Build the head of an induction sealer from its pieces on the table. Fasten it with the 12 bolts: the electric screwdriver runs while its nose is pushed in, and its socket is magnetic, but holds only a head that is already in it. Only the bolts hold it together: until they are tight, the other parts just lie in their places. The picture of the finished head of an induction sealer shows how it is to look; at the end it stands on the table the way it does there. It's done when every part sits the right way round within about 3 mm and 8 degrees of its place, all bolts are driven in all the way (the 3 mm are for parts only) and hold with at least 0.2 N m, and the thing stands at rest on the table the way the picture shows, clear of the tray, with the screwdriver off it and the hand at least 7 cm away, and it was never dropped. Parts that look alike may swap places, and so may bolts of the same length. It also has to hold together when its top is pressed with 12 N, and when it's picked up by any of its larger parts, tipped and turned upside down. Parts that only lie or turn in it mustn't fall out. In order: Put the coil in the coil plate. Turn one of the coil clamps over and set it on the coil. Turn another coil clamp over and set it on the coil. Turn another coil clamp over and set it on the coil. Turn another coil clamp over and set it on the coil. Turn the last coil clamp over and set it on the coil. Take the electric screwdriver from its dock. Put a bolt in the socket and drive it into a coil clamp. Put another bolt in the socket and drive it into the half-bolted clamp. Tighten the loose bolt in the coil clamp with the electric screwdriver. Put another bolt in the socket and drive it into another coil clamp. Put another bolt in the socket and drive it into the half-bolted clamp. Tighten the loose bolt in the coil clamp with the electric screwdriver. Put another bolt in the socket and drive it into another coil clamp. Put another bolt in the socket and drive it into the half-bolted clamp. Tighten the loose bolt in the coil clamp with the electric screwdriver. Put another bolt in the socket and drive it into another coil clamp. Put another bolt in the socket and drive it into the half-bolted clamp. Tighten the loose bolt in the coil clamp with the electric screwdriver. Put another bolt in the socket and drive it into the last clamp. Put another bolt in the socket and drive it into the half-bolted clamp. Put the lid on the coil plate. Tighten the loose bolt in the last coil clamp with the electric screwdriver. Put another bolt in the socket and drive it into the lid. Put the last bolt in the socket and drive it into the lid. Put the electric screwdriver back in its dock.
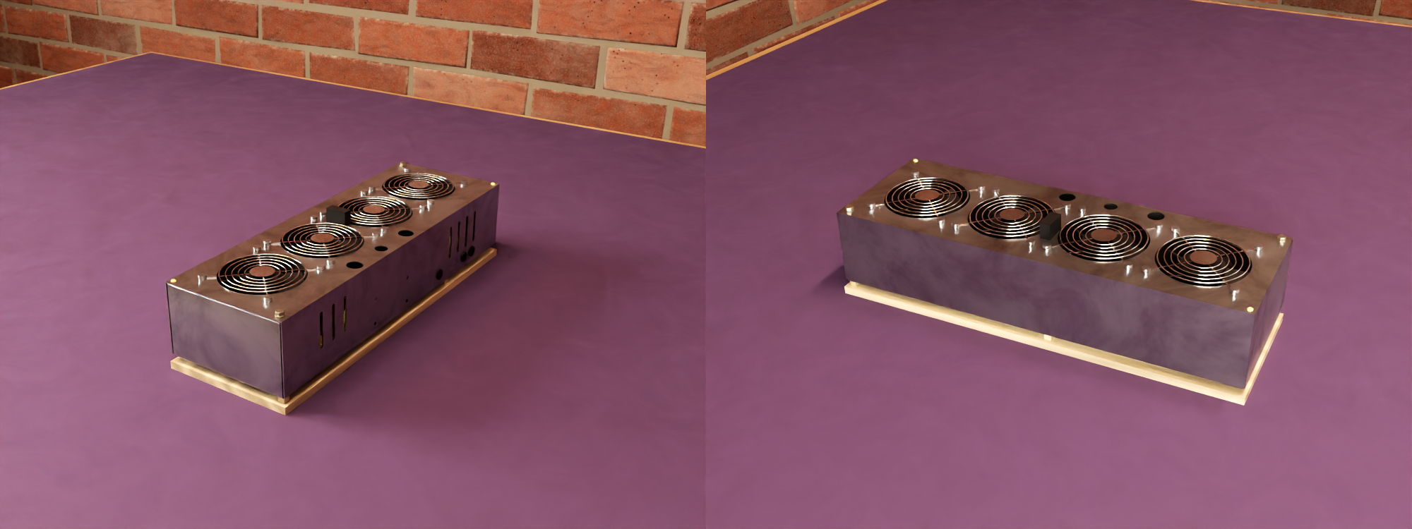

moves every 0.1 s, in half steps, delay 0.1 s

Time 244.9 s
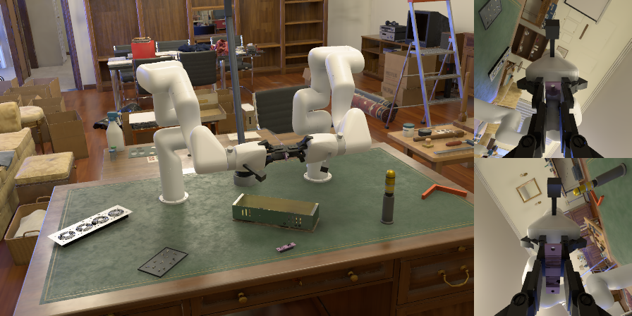C521 R530638610598500522491591541025e430578675 L537638612403500475511410459015e587578714

R475500496 L516508507498500492500
R459500489500500500500 L517526514492500477500
R455502489 L506548522486500459500
R450510485501500511500 L491566528478504441500
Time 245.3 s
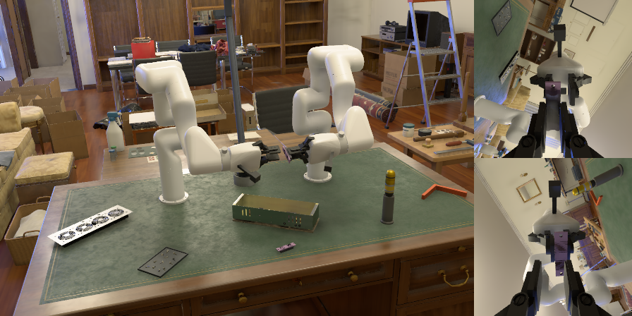C521 R523638608598500522491591541025e429578676 L539643614404513475497407464015e585577718

R447522484500500525500 L486580533475508427500
R442536478501500543500 L485588534474512418500
R437554474502502561500 L484594537474518414500
R429562467502506572500 L484592537478522416500
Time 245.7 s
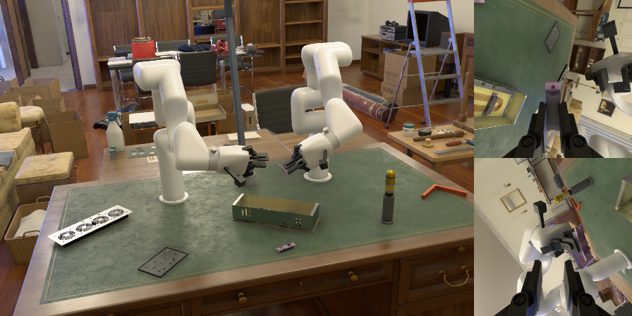C521 R511645604594526521467584543025e426577680 L536661621421556477446417482015e579576728

R427566468501508580500 L487584535483524420500
R423566465500512582500 L488576532487524427500
R422566464498514582500 L490572531490526432500
R424564467497514580500 L492566527493526439500
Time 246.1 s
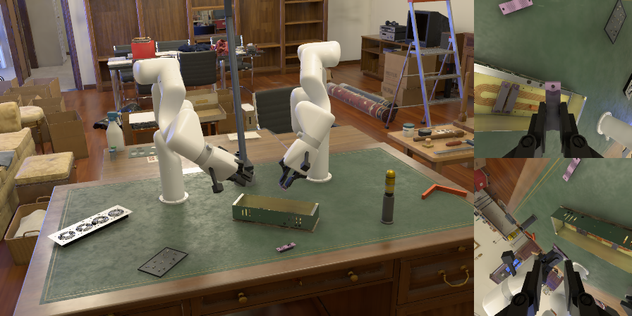C521 R495659597568572515431555548025e426576683 L534677628454587481411454502015e576576730

R422562468494516579500 L488560527498526444500
R428560470492518576500 L490556524499522450500
R431562472489518570500 L492550523500522454500
R443560477490514560500 L494546522502520458500
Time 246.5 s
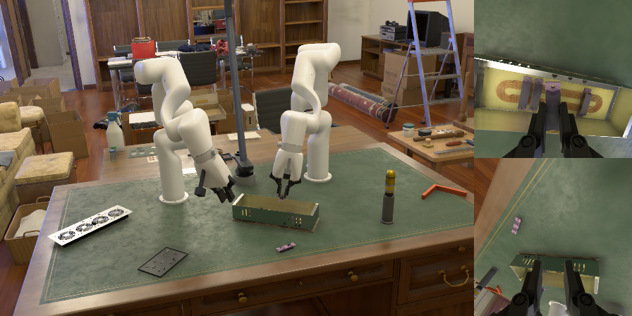C521 R480671590526597505419518556025e427577680 L532688633485598485402488518015e576576724

R456558483491512549500 L493544520504522459500
R473548488494508533500 L495546519505520460500
R491536496496504518500 L497546515506520462500
R499520498 L500542512507516471500e508520433
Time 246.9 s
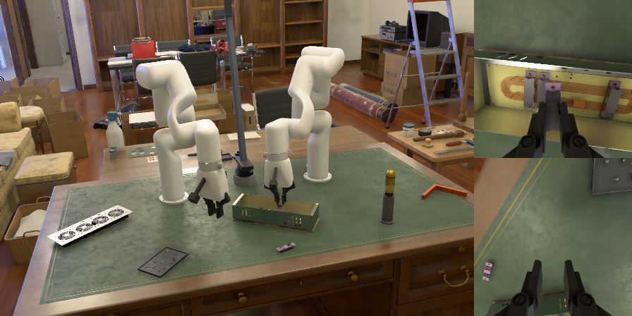C521 R473681587501600500420501560025e430578676 L531698637511599489406514532015e578578712

R499510503499500503500 L500534504504510482500
L499522503
L497508502501502497500
hold
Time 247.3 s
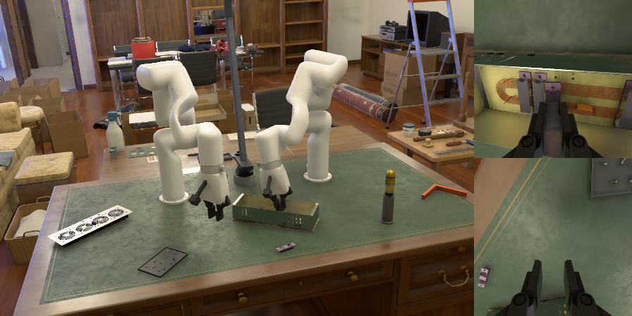C521 R473682587500600499420501560025e430578675 L531703637518598490409521537015e578581705

R500502500
hold
hold
hold
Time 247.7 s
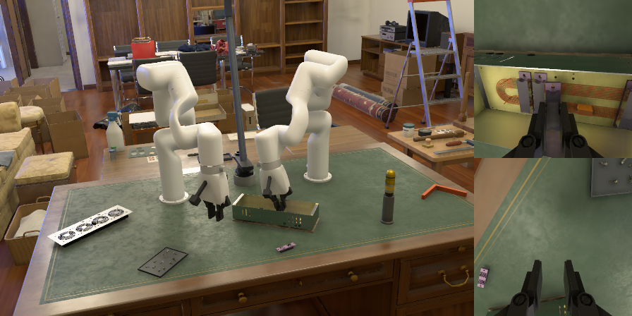C521 R473682587500600500420500560025e430578675 L531703637519598491409521537015e578581705

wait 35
L500502500499500498500
L498510497495500496500
L495520496494502494500
L497522495496502493500
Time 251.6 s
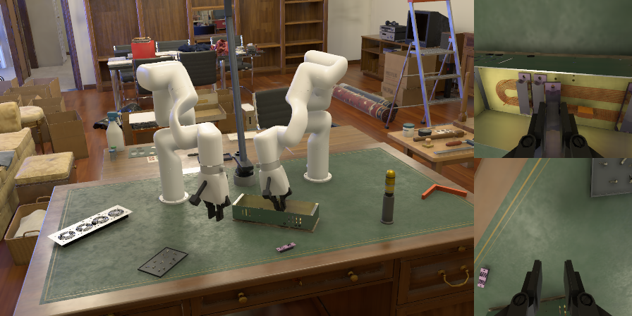C521 R473682587500600500420500560025e430578675 L531705637521597489410524537015e578582703

L498518497
L500512500
L502508503
hold
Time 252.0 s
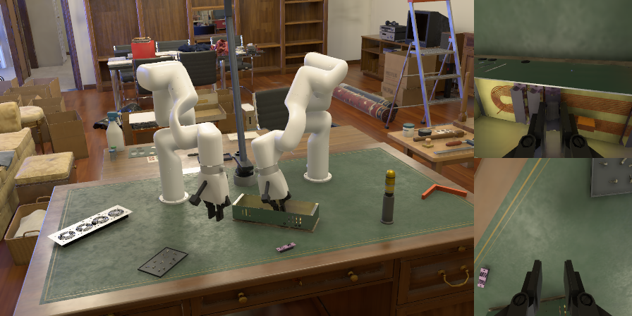C521 R473682587500600500420500560025e430578675 L530707637523597488411526537015e577583700

L502502503
L503504505
L503504505
L503504505
L504504507
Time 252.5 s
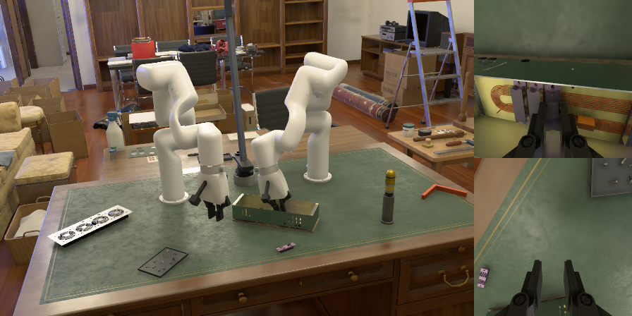C521 R473682587500600500420500560025e430578675 L531707637522597487411526537015e577583701

hold
L502502503
L500502500
L499502498
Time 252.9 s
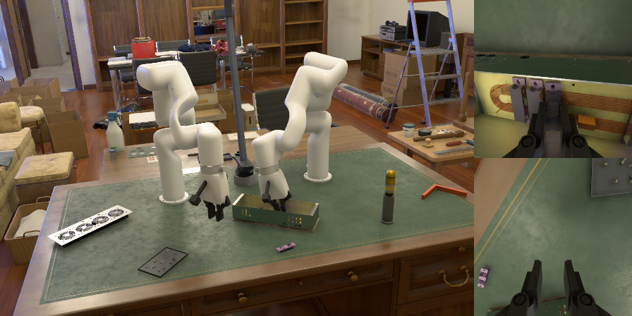C521 R473682587500600500420500560025e430578675 L531708638523597488411526537015e577583701

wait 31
L499502498
L498502497
hold
L498502497
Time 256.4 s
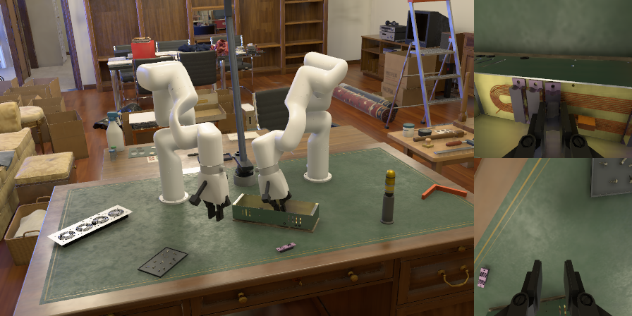C521 R473682587500600500420500560025e430578675 L531708637523597488411526537015e577583700

L499502498500502500515
L499502498500502500505
hold
hold
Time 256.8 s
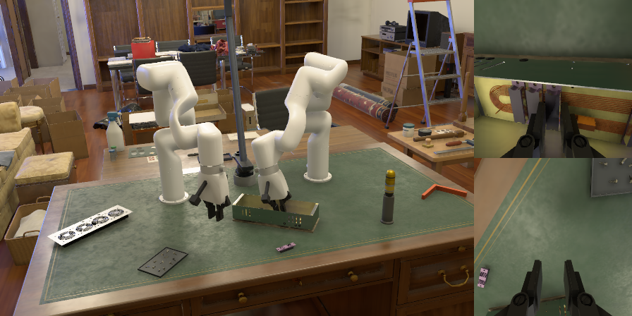C521 R473682587500600500420500560025e430578675 L531708637523597488411526538026e577583700

hold
hold
hold
hold
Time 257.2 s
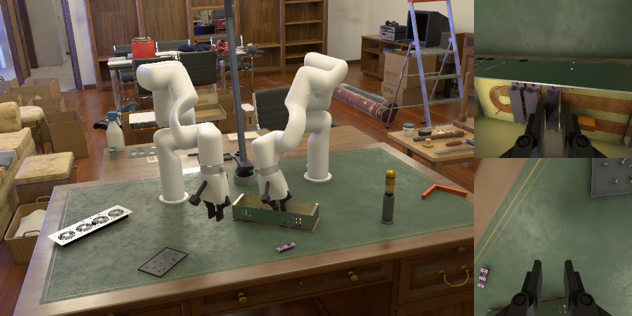C521 R473682587500600500420500560025e430578675 L531708637523597488411526538020e577583700

hold
L502496499
L503494496
L503492496
L503496498
hold
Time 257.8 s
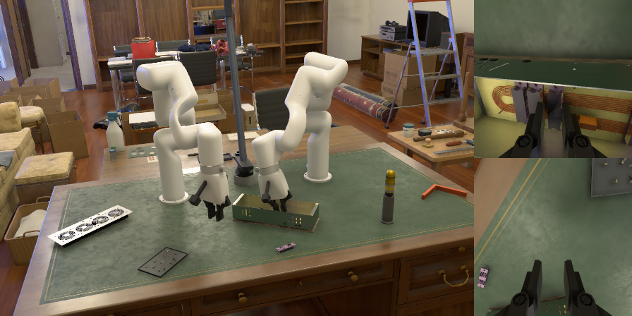C521 R473682587500600500420500560025e430578675 L531707636523597488411526538020e578583701

hold
hold
hold
L500500500
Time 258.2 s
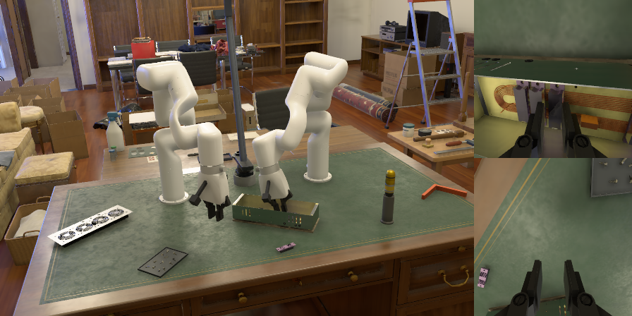C521 R473682587500600500420500560025e430578675 L531707636523597488411526538020e578583701

hold
hold
hold
hold
hold
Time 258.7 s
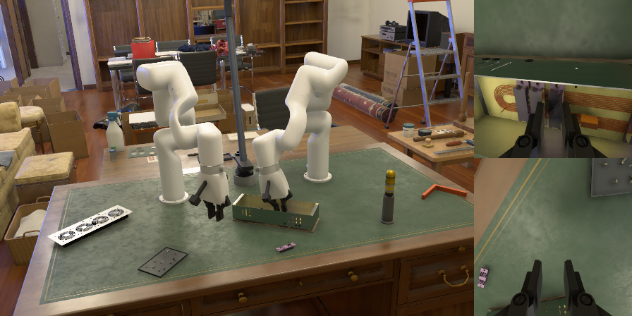C521 R473682587500600500420500560025e430578675 L531707636523597488411526538020e578583701

hold
hold
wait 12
R499494498 L500494500
R497484495 L497480502
